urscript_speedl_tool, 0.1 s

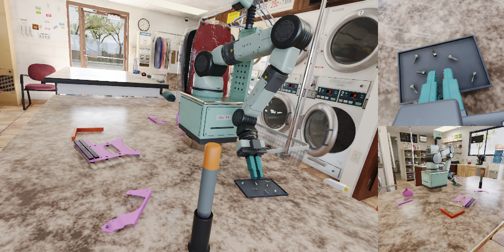R 268 338 636, 13 69 -71, -98 0 -19, 11. Camera 371, 3 28 96, 99 -10 0

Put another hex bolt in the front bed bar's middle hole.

speedl(in_tool([-0.014, -0.002, 0.032, 0.00, 0.00, 0.00]), a=5)
rq_move(225)
